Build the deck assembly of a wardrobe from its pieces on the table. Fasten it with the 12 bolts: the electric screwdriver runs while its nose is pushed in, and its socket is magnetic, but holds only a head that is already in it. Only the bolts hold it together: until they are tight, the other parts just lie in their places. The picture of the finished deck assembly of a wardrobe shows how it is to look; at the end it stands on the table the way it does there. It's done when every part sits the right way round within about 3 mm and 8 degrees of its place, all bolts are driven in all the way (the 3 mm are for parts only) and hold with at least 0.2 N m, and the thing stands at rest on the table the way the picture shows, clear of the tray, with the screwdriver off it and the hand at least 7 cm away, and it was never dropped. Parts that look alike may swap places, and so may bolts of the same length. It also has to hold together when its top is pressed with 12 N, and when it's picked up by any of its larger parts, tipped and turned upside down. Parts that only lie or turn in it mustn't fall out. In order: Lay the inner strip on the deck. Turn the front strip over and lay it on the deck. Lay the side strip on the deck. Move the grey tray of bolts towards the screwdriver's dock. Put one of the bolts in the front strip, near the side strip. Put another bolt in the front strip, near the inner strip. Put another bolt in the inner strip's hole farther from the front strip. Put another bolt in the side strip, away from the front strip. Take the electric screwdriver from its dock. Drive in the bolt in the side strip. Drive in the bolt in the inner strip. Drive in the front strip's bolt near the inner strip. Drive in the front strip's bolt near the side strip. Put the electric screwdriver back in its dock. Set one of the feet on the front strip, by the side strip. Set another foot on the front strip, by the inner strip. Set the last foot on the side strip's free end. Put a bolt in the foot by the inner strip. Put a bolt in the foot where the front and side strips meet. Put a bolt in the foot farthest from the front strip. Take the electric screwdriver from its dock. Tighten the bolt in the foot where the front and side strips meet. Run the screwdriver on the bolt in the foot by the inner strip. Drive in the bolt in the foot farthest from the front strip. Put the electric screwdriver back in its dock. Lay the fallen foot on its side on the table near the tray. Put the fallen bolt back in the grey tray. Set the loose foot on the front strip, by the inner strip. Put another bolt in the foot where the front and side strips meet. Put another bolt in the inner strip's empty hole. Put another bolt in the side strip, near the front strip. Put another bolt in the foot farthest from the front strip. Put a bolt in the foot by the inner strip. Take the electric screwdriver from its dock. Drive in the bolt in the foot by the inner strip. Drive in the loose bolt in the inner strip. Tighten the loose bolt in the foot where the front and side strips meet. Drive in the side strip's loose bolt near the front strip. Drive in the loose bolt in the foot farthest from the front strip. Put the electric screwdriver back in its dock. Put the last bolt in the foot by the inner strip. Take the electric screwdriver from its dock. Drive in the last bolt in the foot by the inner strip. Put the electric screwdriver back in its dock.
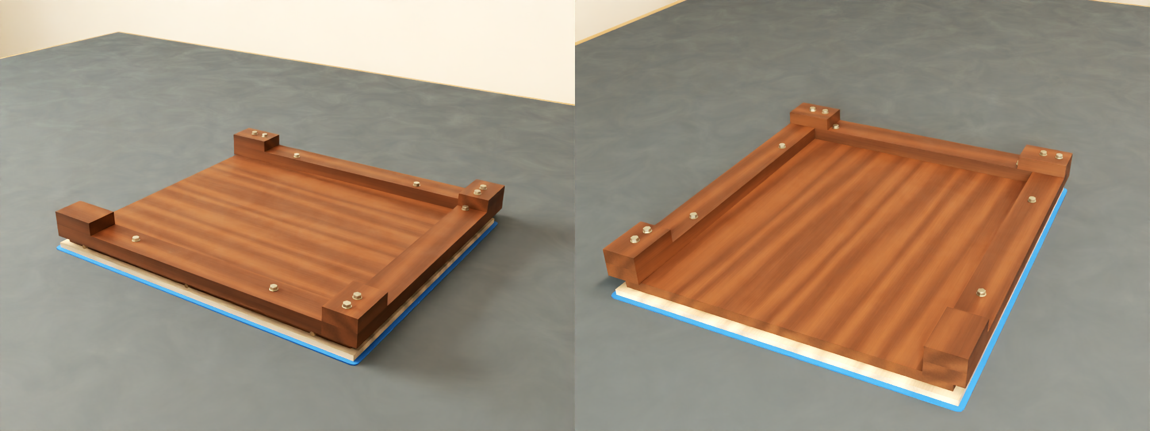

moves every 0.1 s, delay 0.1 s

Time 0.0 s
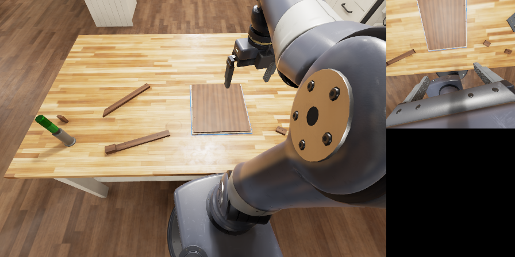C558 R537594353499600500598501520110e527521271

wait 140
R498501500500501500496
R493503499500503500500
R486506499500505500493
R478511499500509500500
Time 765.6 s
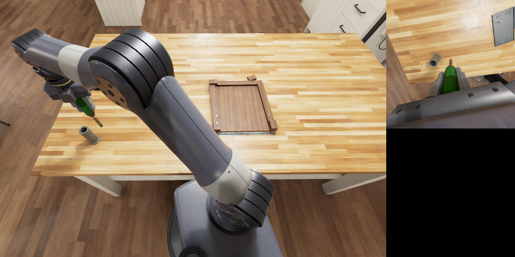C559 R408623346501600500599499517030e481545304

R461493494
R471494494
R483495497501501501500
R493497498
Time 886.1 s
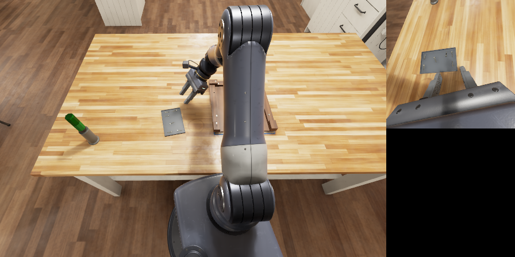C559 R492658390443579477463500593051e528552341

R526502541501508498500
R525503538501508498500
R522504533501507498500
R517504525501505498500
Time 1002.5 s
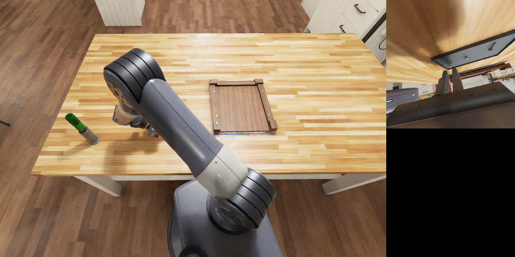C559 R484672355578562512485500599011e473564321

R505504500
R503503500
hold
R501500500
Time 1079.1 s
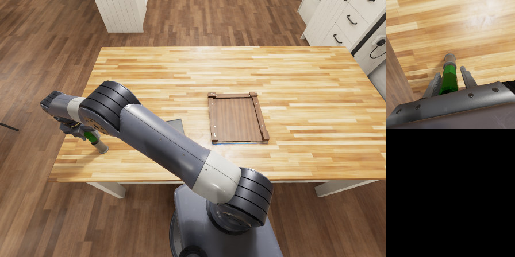C559 R394677342500600500599500515048e462579307

R501500499500499500460
R501499499500499500460
R501499499500500500460
R501499500500500501462
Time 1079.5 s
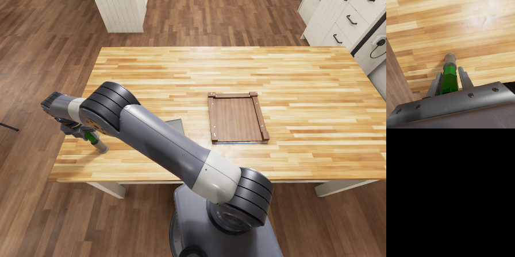C559 R394677342500600500599500515034e461580308

R502499500500500500500
hold
hold
hold
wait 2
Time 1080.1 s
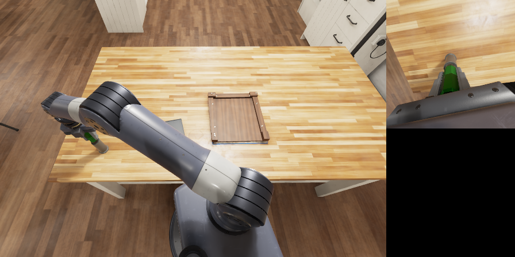C559 R394677342499600500599501515029e461580308

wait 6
R502497500
R502493501
R502486500
R502478499
R501471498
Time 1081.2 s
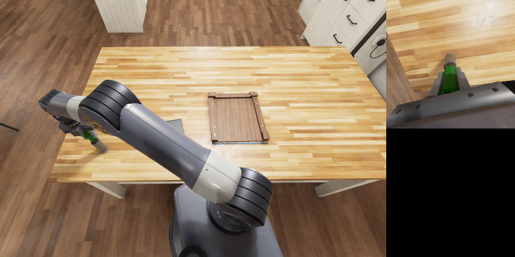C559 R394674342500600500599500515029e462578307

R501465499
R502463499
R502462499
R507465501
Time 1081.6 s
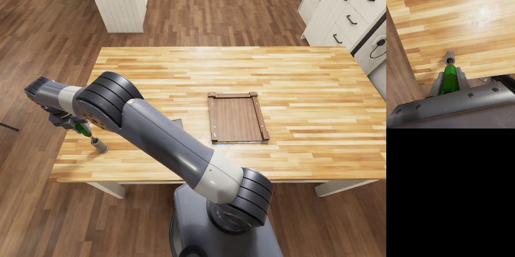C559 R394659341500600500599500515029e465572306

R516473505
R526481510
R536488514
R543495518
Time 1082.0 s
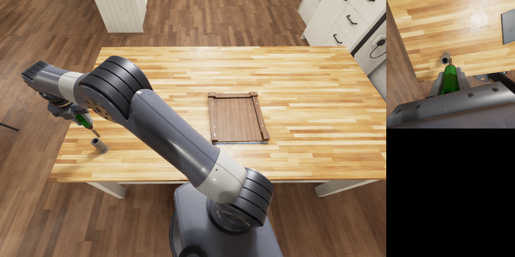C559 R405649346500600500599500516029e473560306

R547499521
R548501521
R548501519
R548501517
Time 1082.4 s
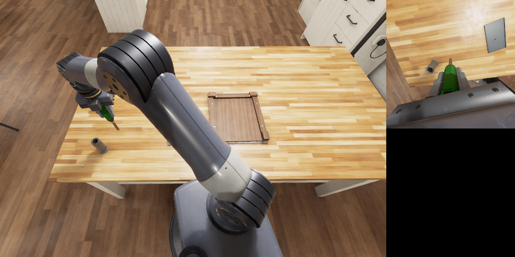C559 R422649354500600500599500515029e482553308

R548501516
R547502516
R547502518
R547501519
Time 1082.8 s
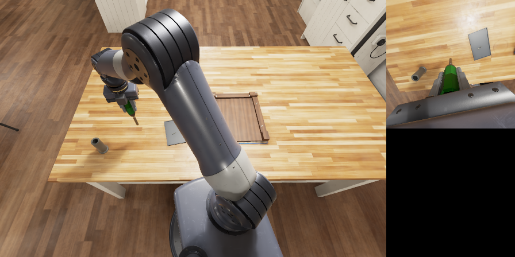C559 R443651361500600500599500515029e493547311

R549500518
R550500518500500499500
R549501518
R549502519
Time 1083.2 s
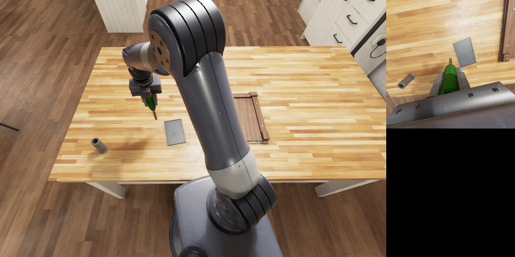C559 R464652370500600500599500515029e502543314

R548501519
R547500519
R549500518
R549501519
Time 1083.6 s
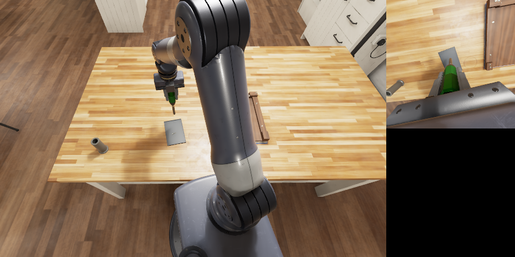C559 R485653379500600500599500515029e512542318

R548502520
R548502520
R546499519
R547498519
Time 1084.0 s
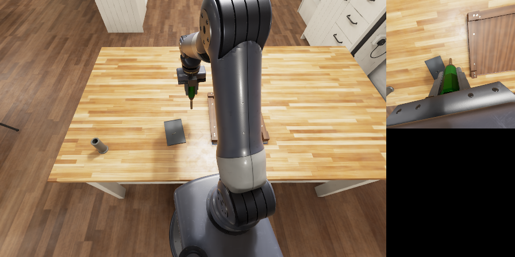C559 R505654387500600500599500515029e521543322

R547499520
R547500520499500499500
R547501519
R548501520
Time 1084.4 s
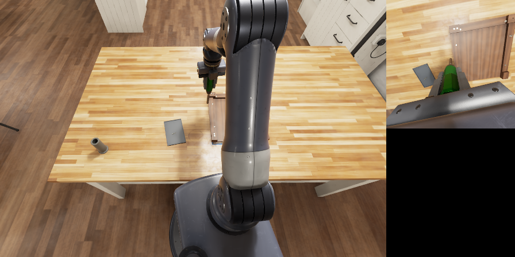C559 R526654397500600499599500515029e530545328

R549500521
R548501520
R549502519
R551502519
